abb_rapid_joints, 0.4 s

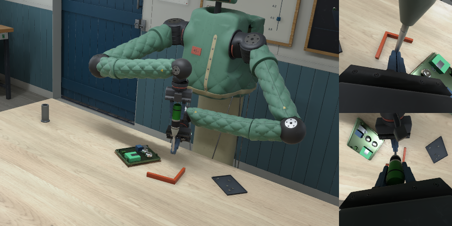R joints 75 12 -77 104 77 -102 60, 642 176 258, 1 1 -100, -49 87 0, 36. L joints 53 46 -91 130 -1 -101 -81, 631 173 84, 78 28 -57, 32 -95 -4, 1. Torso joints 712. Base. Camera 2083 1066 898, -79 -51 -35, -57 82 9
T_ROB_R: MoveAbsJ [74.8,11.7,-77.1,104.4,77.1,-102.3,60.4], vmax, fine, tool0;
T_ROB_R: g_MoveTo 36.2;
T_ROB_L: MoveAbsJ [53.5,45.9,-90.7,130.3,-1.4,-100.7,-80.6], vmax, fine, tool0;
T_ROB_L: g_MoveTo 0.6;
Set_torso [711.9];
Set_base [0.0,0.0,0.0];

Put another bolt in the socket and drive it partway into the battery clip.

T_ROB_R: MoveAbsJ [71.3,10.8,-73.6,104.5,73.9,-106.2,110.2], vmax, fine, tool0;
T_ROB_R: g_MoveTo 25.7;
T_ROB_L: MoveAbsJ [53.3,45.9,-90.8,130.2,-1.7,-100.7,-80.5], vmax, fine, tool0;
T_ROB_L: g_MoveTo 0.0;
Set_torso [715.4];
